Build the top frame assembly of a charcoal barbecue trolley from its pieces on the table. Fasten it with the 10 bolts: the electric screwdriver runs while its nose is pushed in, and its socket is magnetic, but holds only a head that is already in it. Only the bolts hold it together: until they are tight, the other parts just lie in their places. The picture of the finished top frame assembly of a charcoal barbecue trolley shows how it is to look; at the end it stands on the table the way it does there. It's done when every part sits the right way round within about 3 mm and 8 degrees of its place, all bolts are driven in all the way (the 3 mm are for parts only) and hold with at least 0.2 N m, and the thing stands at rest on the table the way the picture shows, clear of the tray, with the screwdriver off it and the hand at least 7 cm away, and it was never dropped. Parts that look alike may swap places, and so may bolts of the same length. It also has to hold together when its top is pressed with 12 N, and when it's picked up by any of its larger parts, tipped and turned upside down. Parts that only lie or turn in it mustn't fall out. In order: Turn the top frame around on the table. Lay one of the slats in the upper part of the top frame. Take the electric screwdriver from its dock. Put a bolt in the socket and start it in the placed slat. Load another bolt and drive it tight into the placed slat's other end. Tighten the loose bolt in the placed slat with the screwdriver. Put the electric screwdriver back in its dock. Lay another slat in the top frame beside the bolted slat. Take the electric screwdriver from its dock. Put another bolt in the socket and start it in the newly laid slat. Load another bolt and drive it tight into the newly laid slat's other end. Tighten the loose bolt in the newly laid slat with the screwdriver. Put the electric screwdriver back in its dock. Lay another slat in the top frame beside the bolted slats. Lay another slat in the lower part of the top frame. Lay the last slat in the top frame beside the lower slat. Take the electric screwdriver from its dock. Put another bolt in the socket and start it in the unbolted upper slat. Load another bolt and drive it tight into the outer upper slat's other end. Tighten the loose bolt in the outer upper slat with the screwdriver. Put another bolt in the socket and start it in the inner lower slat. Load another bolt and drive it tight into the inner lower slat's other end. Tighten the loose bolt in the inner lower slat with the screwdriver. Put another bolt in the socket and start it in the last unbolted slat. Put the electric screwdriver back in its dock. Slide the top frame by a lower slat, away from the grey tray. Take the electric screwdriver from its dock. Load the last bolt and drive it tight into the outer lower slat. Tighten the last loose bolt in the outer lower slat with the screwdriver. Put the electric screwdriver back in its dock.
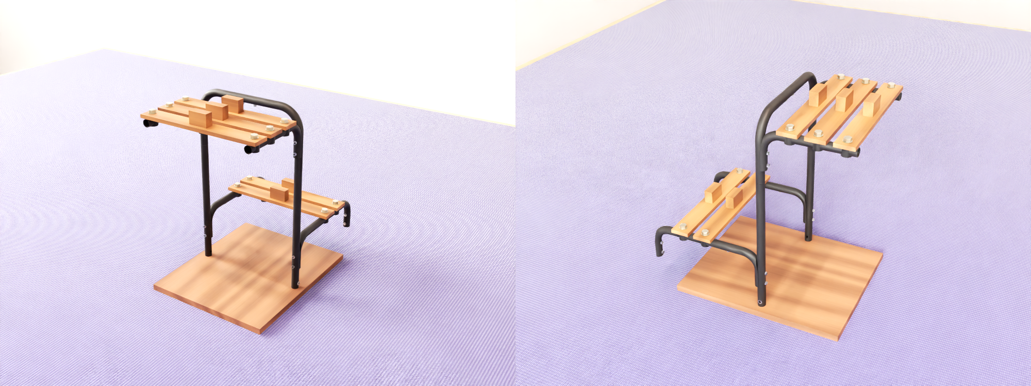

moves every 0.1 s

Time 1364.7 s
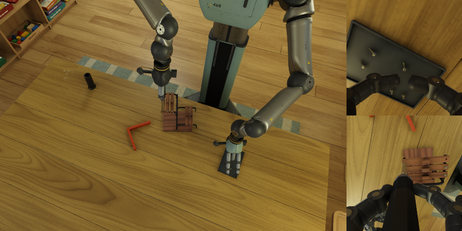C558 R490701406496600498502502600021t500478644i523577645m500517645r477578645e458600466 L571776365500600494502506600009t500514629i523397629m500488631r477398629e633689408

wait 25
R500498501
R500496501
R501495501
R501495501
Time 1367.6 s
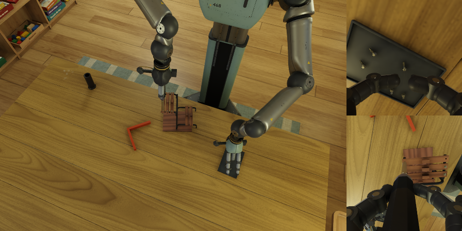C558 R490700406496600498502502600021t500478644i523577645m500517645r477578645e458599467 L571776366500600494502506600009t500514629i523397629m500488631r477398629e633689408

hold
hold
hold
hold
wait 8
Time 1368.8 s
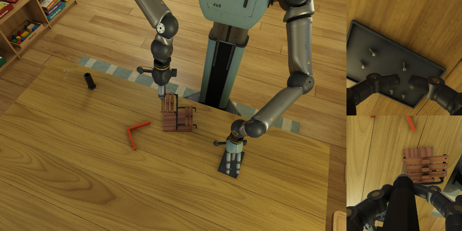C558 R490700406496600498502502600021t500478644i523577645m500517645r477578645e458599467 L571776366500600494502506600009t500514629i523397629m500488631r477398629e633689408

hold
hold
hold
hold
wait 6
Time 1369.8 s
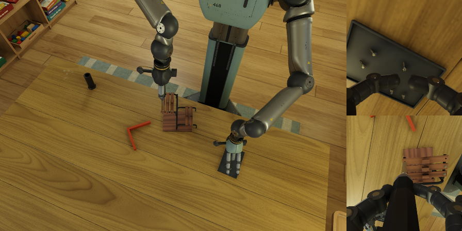C558 R490700406496600498502502600021t500478644i523577645m500517645r477578645e458599467 L571776366500600494502506600009t500514629i523397629m500488631r477398629e633689408

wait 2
R501499502
R501500502
hold
R500500501
